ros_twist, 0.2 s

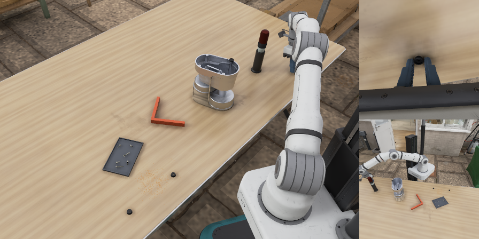R -312 -588 776, -10 24 -97, -94 -35 1, 19. Base. Camera 508 372 1679, -19 -65 -74, -96 27 1

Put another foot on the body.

twist: {linear: {x: 0.003, y: -0.002, z: 0.000}, angular: {x: 0.00, y: 0.00, z: 0.00}}
gripper: {position: 0.014}
cmd_vel: {linear: {x: 0.000, y: 0.000}, angular: {z: 0.00}}
